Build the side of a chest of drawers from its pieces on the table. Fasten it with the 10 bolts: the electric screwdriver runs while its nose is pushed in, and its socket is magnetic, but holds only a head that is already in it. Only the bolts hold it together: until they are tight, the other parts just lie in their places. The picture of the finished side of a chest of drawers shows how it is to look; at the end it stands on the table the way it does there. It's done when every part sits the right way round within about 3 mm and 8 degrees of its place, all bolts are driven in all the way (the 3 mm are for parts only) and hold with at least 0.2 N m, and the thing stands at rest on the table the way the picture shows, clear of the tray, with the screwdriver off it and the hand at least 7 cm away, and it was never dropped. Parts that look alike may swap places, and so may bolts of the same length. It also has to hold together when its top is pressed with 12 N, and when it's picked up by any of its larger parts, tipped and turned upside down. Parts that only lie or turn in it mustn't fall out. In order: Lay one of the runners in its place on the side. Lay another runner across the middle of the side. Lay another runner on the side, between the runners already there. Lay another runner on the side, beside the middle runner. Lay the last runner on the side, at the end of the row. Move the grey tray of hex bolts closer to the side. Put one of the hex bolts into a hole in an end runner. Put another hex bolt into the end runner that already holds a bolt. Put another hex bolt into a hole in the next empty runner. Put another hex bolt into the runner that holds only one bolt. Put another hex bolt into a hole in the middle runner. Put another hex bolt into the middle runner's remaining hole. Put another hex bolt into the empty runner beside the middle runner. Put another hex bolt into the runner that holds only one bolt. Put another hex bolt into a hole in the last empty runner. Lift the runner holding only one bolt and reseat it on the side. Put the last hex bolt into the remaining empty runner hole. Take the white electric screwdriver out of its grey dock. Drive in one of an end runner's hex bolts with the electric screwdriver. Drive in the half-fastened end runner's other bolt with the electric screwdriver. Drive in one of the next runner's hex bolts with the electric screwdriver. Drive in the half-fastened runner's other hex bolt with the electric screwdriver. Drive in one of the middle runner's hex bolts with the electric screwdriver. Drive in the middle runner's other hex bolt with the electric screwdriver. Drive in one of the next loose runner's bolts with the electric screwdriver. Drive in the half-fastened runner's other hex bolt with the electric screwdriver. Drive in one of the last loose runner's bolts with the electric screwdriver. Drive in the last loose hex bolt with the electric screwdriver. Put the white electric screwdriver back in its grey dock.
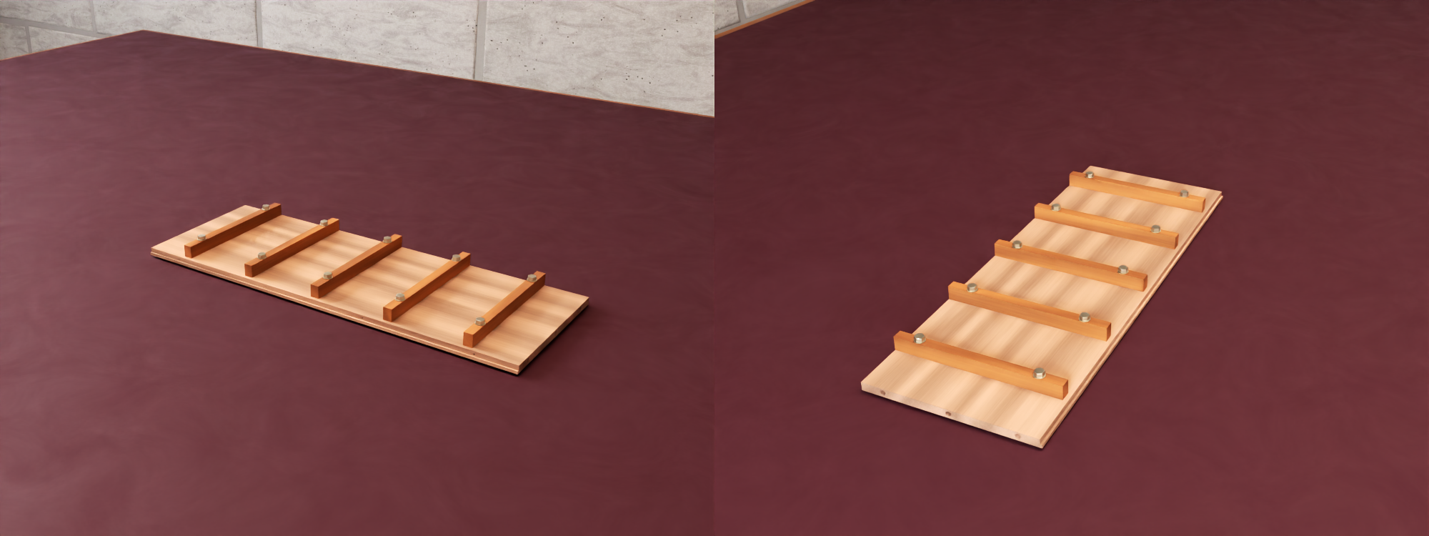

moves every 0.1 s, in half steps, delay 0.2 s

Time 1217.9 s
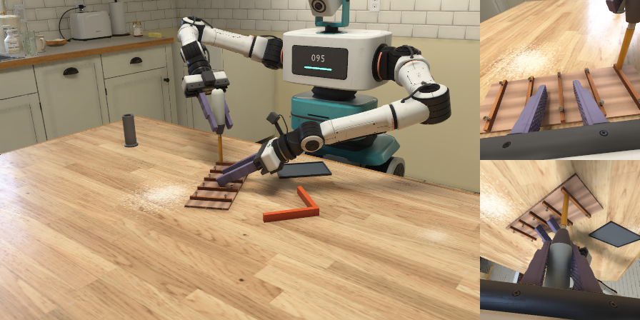C521 R485597572532570437589500546035e455541690 L482625548414547520522500597048e613574533

hold
hold
hold
R500514500
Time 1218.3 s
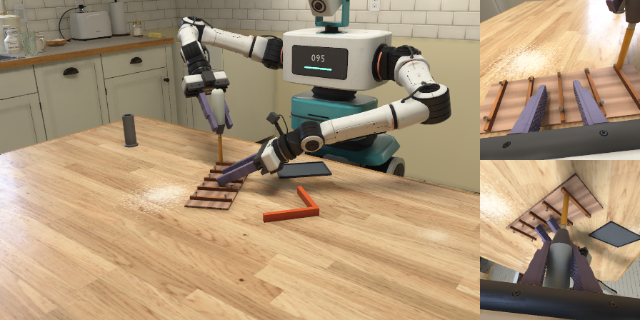C521 R485597572532570437589500546035e455541690 L482625548414547520522500597048e613574533

hold
hold
hold
hold
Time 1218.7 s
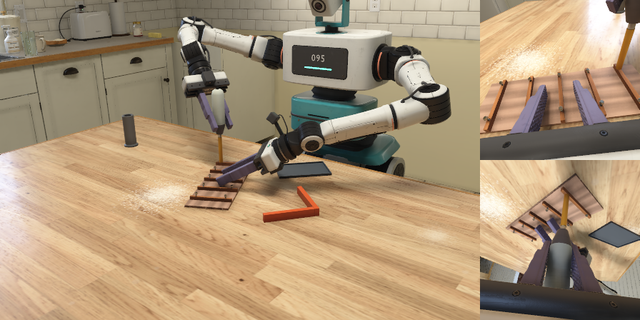C521 R485597572532570437589501546035e455541690 L482625548414547520522500597048e613574533

hold
hold
hold
R500506500
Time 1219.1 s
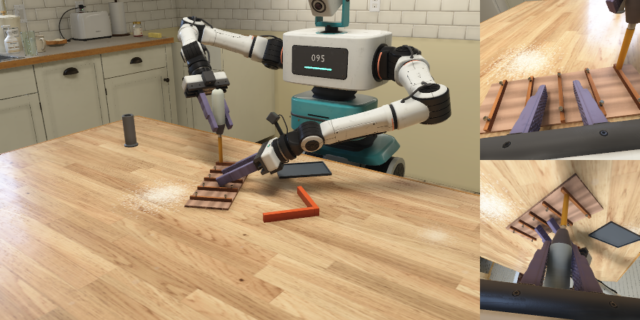C521 R485597572532570437589501546035e455541690 L482625548414547520522500597048e613574533

R500500500
R500498500
R500494500
R500488500
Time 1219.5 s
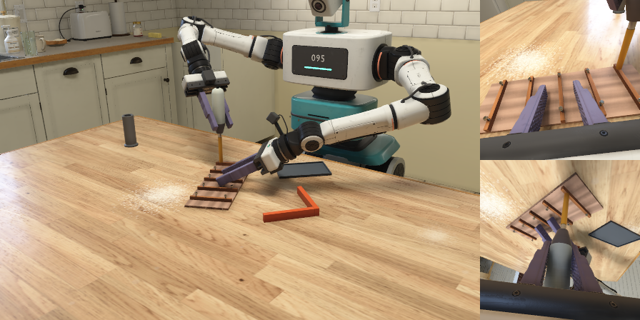C521 R485597572532571437589501546035e455540690 L482625548414547520522500597048e613574533

R498482500
R498482500
R498486496
R496488488e504488490
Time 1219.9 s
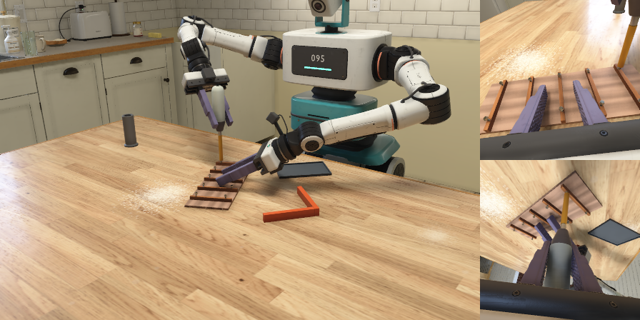C521 R485595573532571437589500546035e456540690 L482625548414547520522500597048e613574533

R493488478
R489486466
R487488458
R487496454
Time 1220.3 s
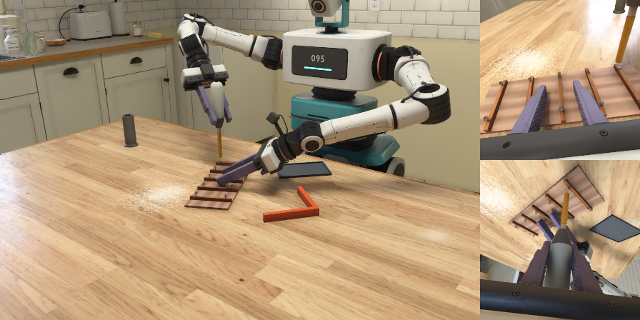C521 R484592570532571437589500546035e456538688 L482625548414547520522500597048e613574532

R487504456
R489508466
R493508476
R494508488
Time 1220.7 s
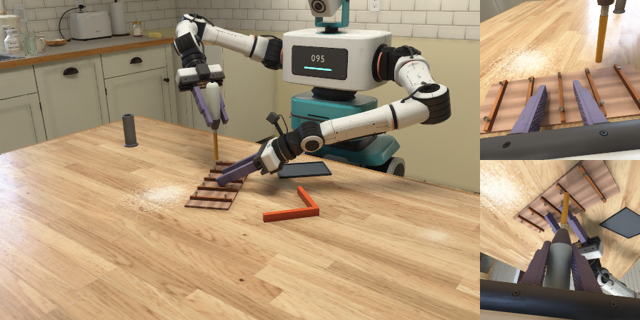C521 R482591561533571438589500546035e457538678 L482625548414547520522500597048e613574532

R498506496
R498504500
R498502500
hold
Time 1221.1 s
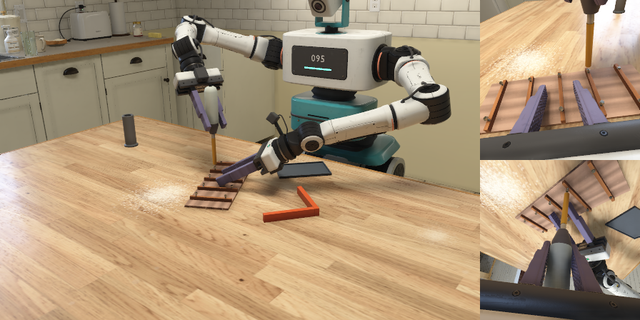C521 R481592557532571437589500546035e457539675 L482625548414547520522500597048e613574532

hold
hold
hold
hold
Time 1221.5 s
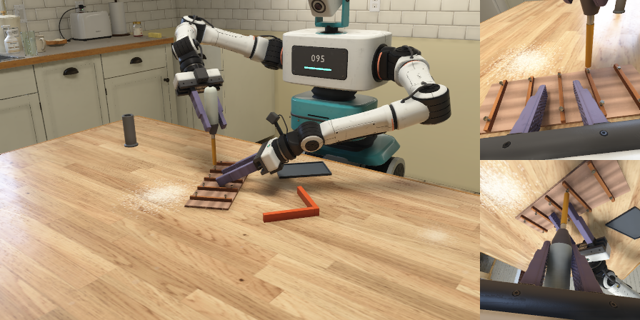C521 R481593557532571437589500546035e457539675 L482625548414547520522500597048e613574532

hold
hold
hold
hold
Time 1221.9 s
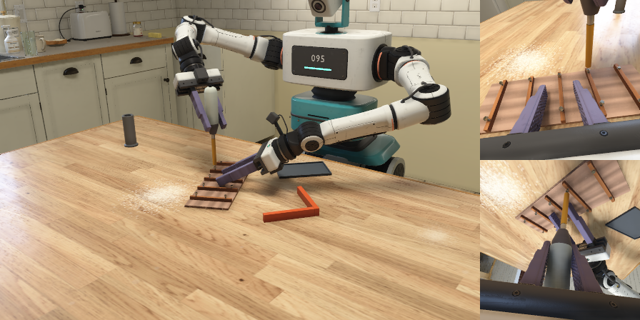C521 R481593557532571437589500546035e457539675 L482625548414547520522500597048e613574532

hold
hold
hold
hold
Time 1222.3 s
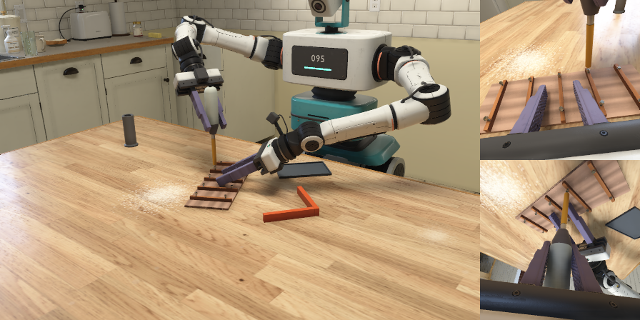C521 R481593557532571437589500546035e457539675 L482625548414547520522500597048e613574532

R498502498
R498504498
R498506498
R498506500
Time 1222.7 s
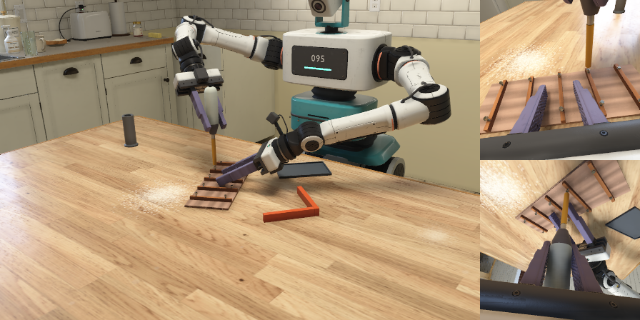C521 R481593557532571437589500546035e457539675 L482625548414547520522500597048e613574532

R500506500
R500506500
R500506500
hold
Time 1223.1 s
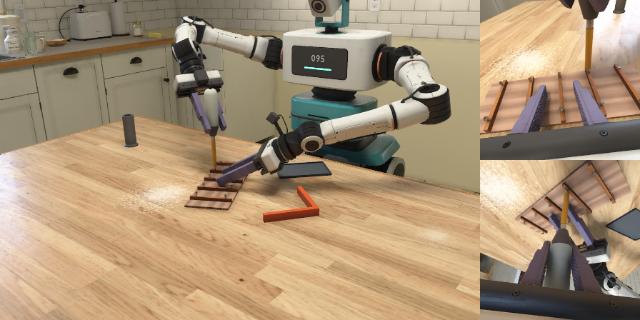C521 R481594557532571437589500546035e457539675 L482625548414547520522500597048e613574532

R500504502
R502502502
R500502502
hold
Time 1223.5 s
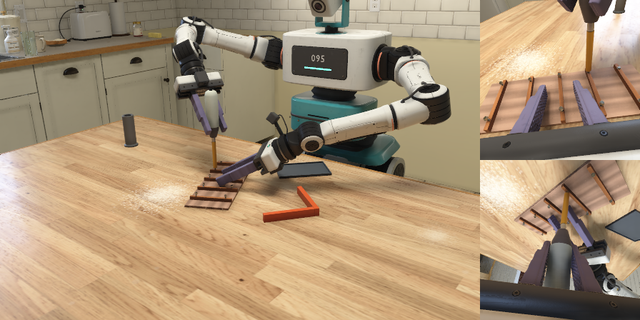C521 R481595558532571437589500546035e457540675 L482625548414547520522500597048e613574532

hold
hold
hold
hold
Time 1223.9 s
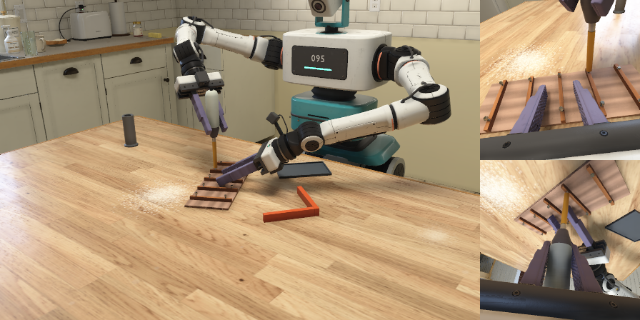C521 R481595558532571437589500546035e457540676 L482625548414547520522500597048e613574532

hold
hold
hold
hold
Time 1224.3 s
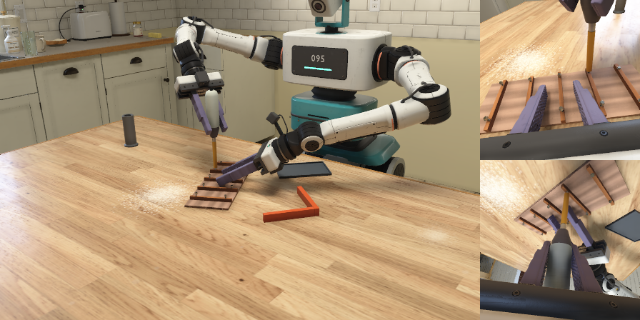C521 R481595558532571437589500546035e457540676 L482625548414547520522500597048e613574532

R498504500
R498510500
R500514500
R500516500
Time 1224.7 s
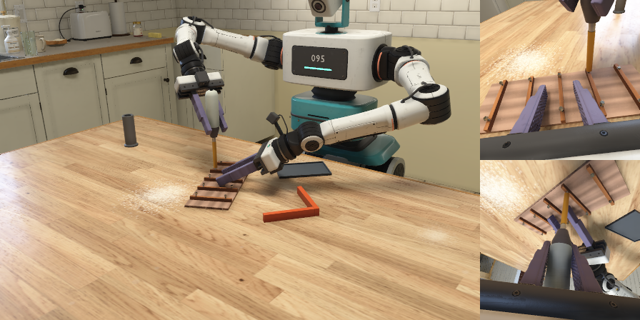C521 R481595558532570437589500546035e457540676 L482625548414547520522500597048e613574532

R500516500
hold
hold
hold
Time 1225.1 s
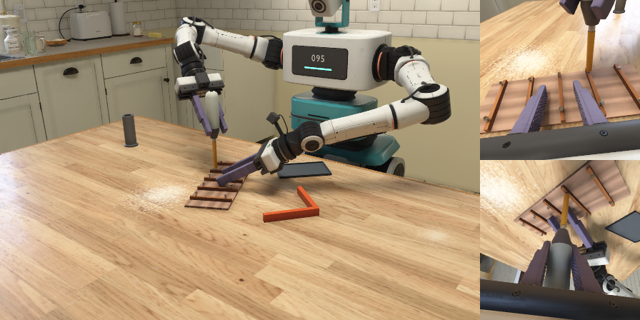C521 R481596558532570437589501546035e456540676 L482625548414547520522500597048e613574532

hold
hold
hold
hold
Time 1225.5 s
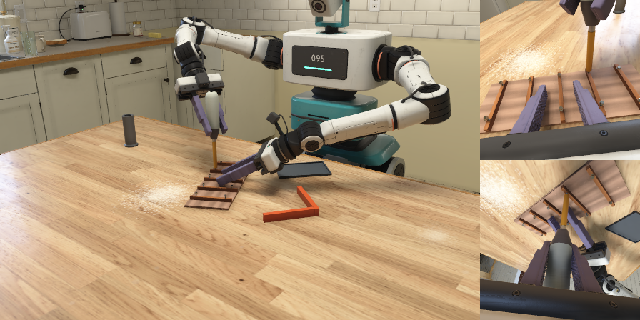C521 R481596558532570437589501546035e456540676 L482625548414547520522500597048e613574532

R498514500
hold
hold
hold
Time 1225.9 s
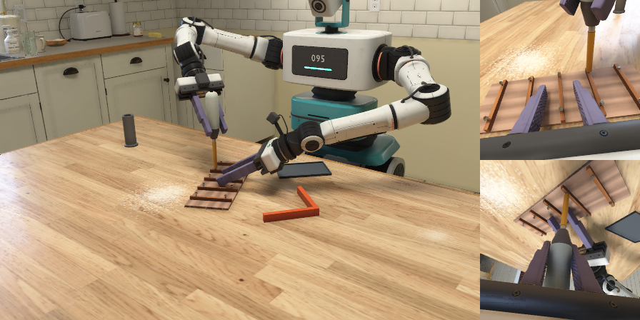C521 R481596558532570437589501546035e456540676 L482625548414547520522500597048e613574532

R500514500
hold
hold
hold
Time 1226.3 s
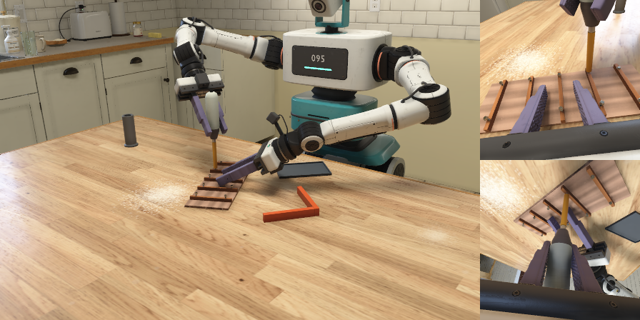C521 R481596558532570437589501546035e456540676 L482625548414547520522500597048e613574532

hold
hold
R500514498
hold
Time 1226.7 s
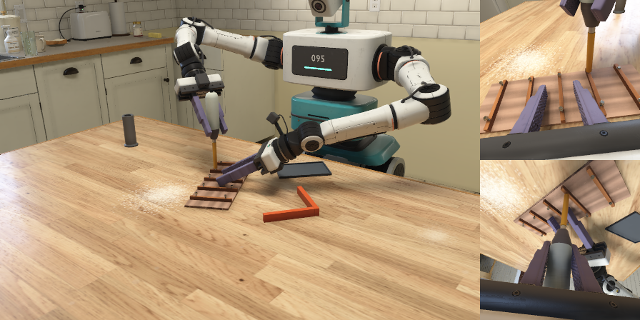C521 R481596558532570436589501546035e456540676 L482625548414547520522500597048e613574532

hold
hold
hold
hold
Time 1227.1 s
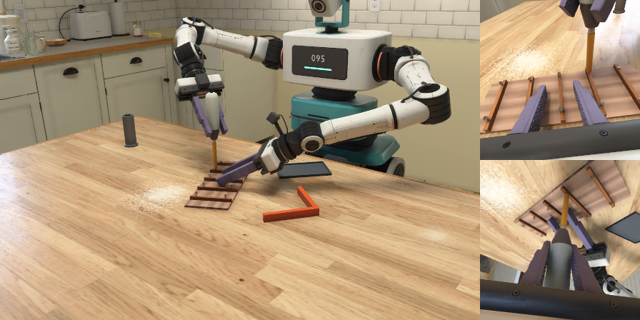C521 R481597558532571437589501546035e456540676 L482625548414547520522500597048e613574532

R500514500
hold
hold
hold
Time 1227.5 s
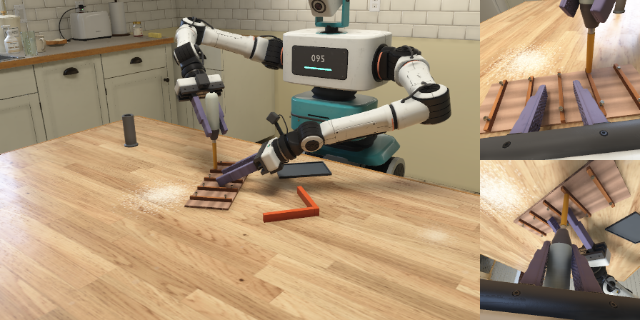C521 R481597558532571437589501546035e456540676 L482625548414547520522500597048e613574532

hold
hold
R500514498
hold
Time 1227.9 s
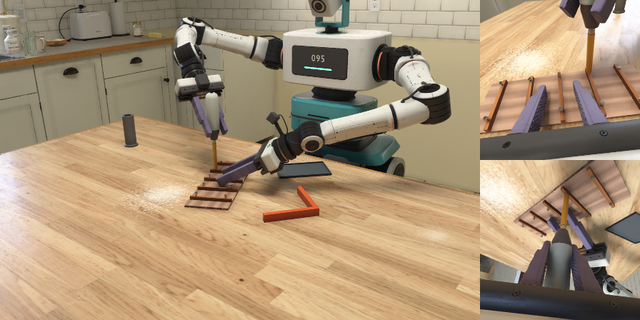C521 R481597558532570437589501546035e456540676 L482625548414547520522500597048e613574532

hold
hold
hold
hold
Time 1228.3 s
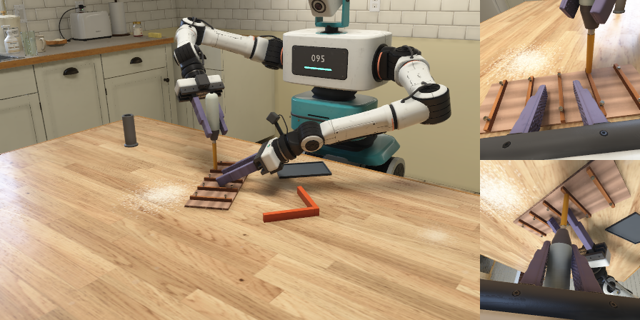C521 R481597558532571437589501546035e456540675 L482625548414547520522500597048e613574532

R500514500
hold
hold
hold
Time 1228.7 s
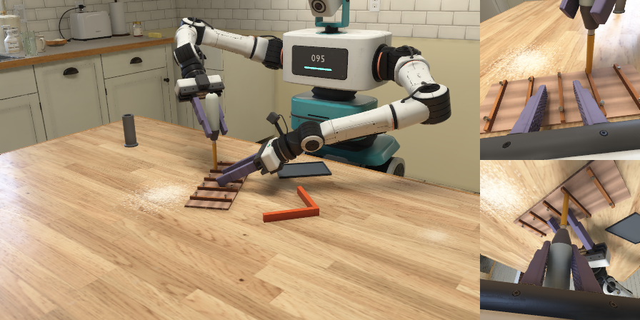C521 R481597558532571437589501546035e456540675 L482625548414547520522500597048e613574532

hold
hold
hold
hold
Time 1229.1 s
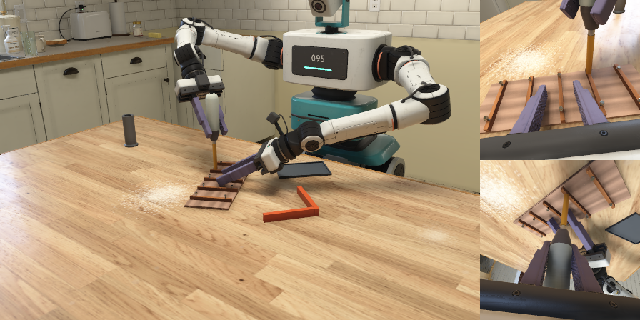C521 R481597558532570437589501546035e456540676 L482625548414547520522500597048e613574532

R500514498
hold
hold
hold
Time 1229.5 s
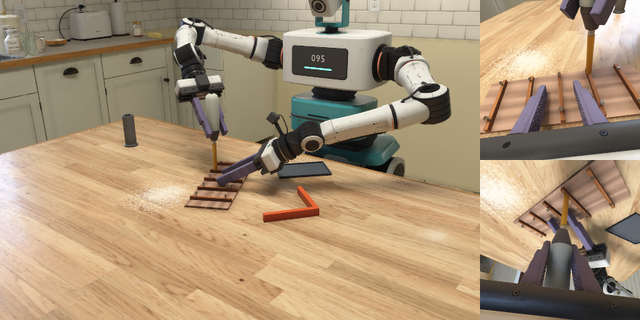C521 R481597558532571437589501546035e456541675 L482625548414547520522500597048e613574532

hold
hold
hold
hold
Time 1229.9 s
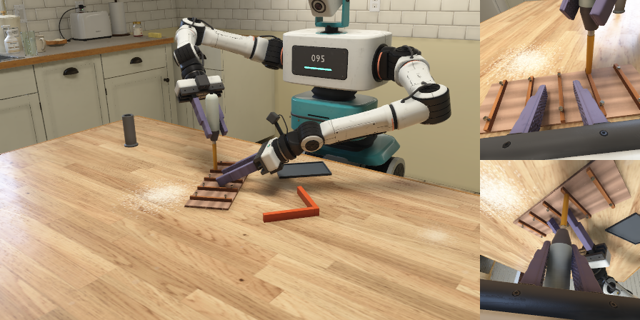C521 R481598558532571437589501546035e456541675 L482625548414547520522500597048e613574532

hold
hold
hold
hold
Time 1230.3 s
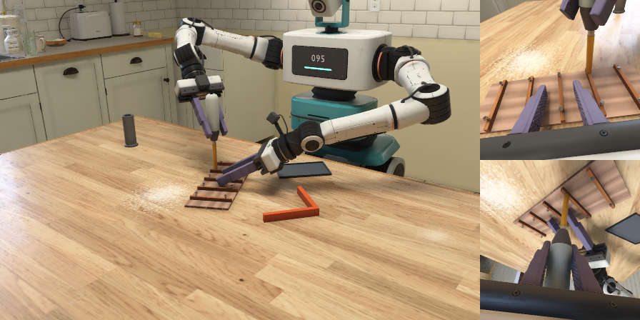C521 R481598558532571437589501546035e456541675 L482625548414547520522500597048e613574532

hold
hold
hold
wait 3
R500508500
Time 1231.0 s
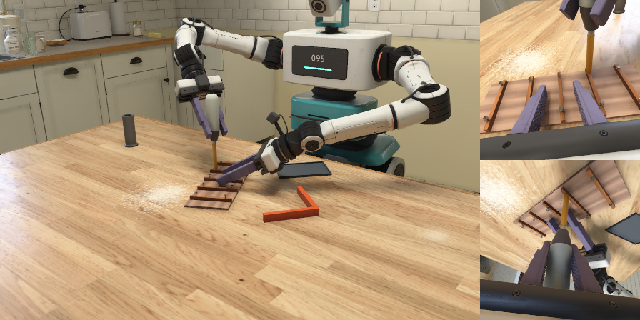C521 R481598558532571437589501546035e456541675 L482625548414547520522500597048e613574532

R500502500
R500498500
R500494500
R500490500
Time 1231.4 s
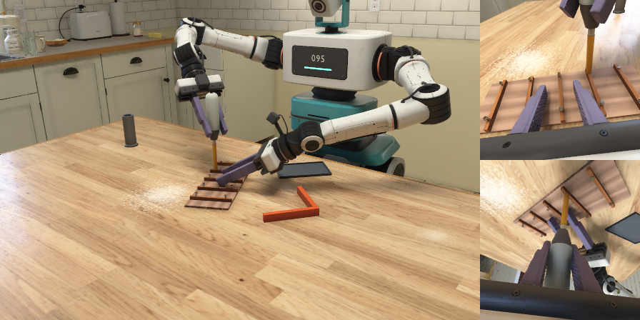C521 R481597558532571437589501546035e456540676 L482625548414547520522500597048e613574532

R500484500
R500480500
R498484498
R504488496
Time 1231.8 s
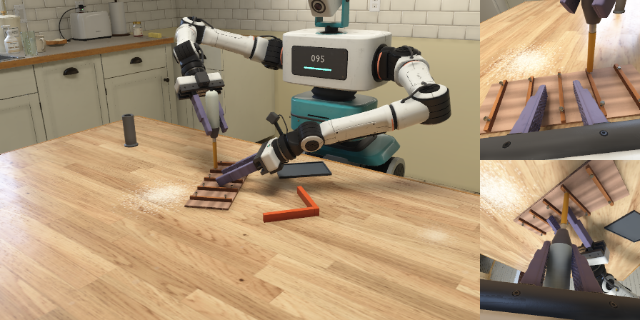C521 R481595558532571437589500546035e457540676 L482625548414547520522500597048e613574532

R512486494
R522486493
R532488491
R542490489
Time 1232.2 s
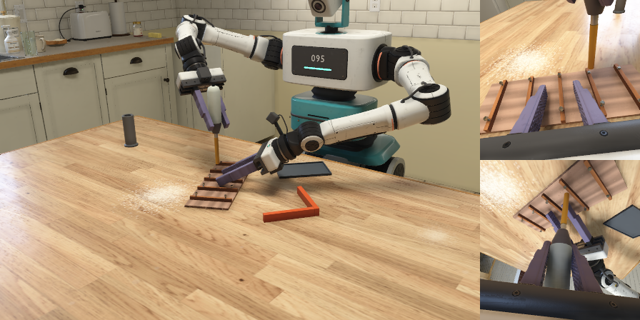C521 R483592557532571437589500546035e457538675 L482625548414547520522500597048e613574532

R550494487
R548500487
R542506491
R530508495
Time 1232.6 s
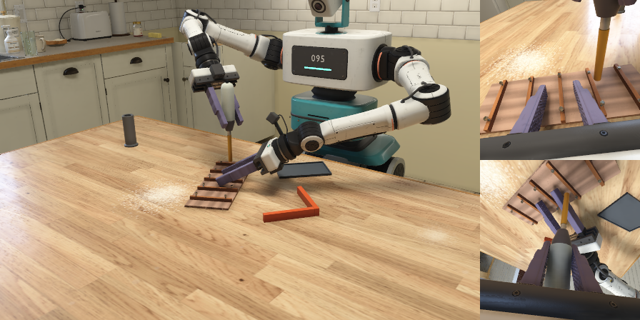C521 R494590555532571437589500546035e459534672 L482625548414547520522500597048e613574532

R518508494
R508508496
R502508498
hold
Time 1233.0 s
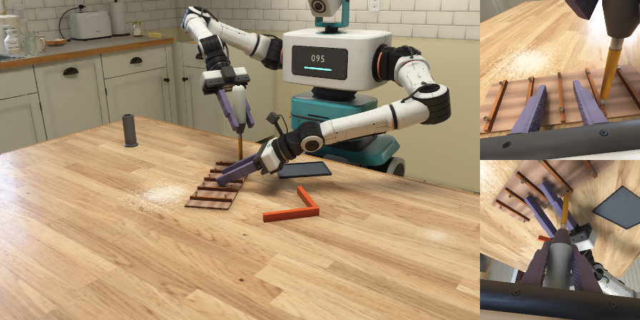C521 R500592554532571437589500546035e461531669 L482625548414547520522500597048e613574532

hold
hold
hold
hold
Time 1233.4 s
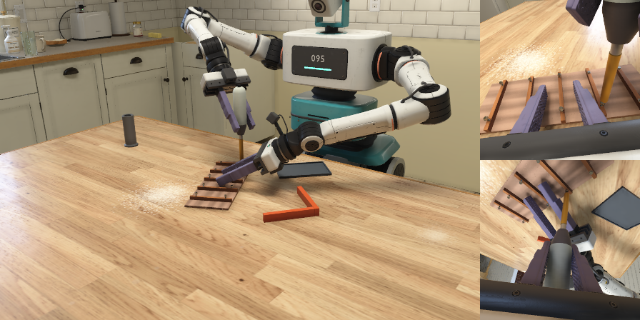C521 R500593554532571437589500546035e461532669 L482625548414547520522500597048e613574532

hold
hold
hold
hold
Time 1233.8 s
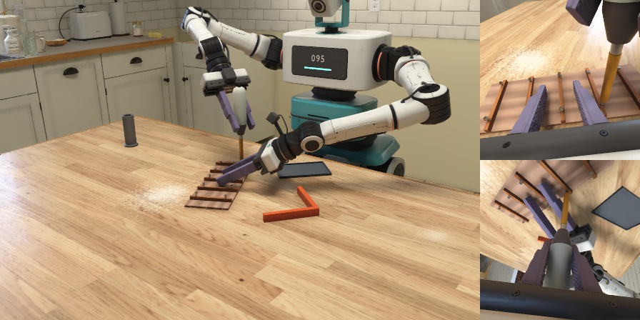C521 R500593554532571437589500546035e461532669 L482625548414547520522500597048e613574532

hold
hold
hold
hold
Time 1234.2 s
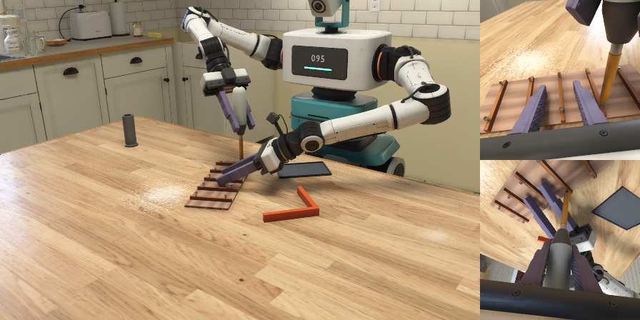C521 R500593554532571437589500546035e461532669 L482625548414547520522500597048e613574532

hold
hold
hold
R498502500
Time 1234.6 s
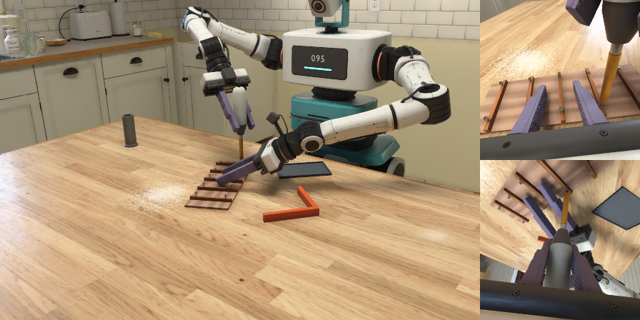C521 R500593554532571437589500546035e461532669 L482625548414547520522500597048e613574532

R498504500
R498506500
R498506500
R500506498
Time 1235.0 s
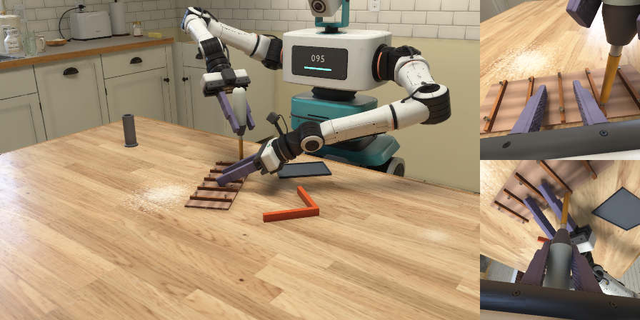C521 R500593554532571437589500546035e461532669 L482625548414547520522500597048e613574532

R500506498
R498506498
hold
R498502498
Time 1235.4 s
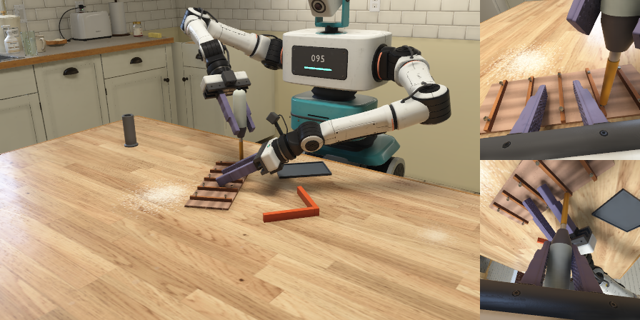C521 R500595554532571437589500546035e461532669 L482625548414547520522500597048e613574532

R500502498
R500502498
R498502498
hold
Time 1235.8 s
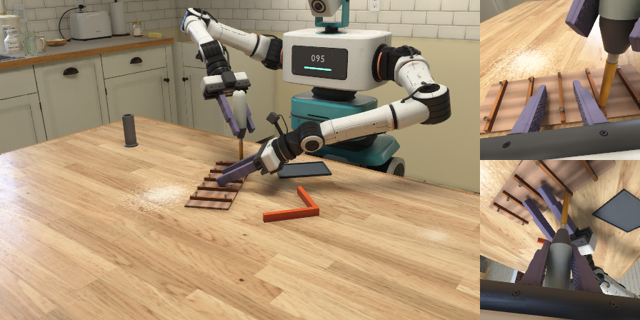C521 R500595554532571437589500546035e461532668 L482625548414547520522500597048e613574532

hold
hold
hold
hold
hold
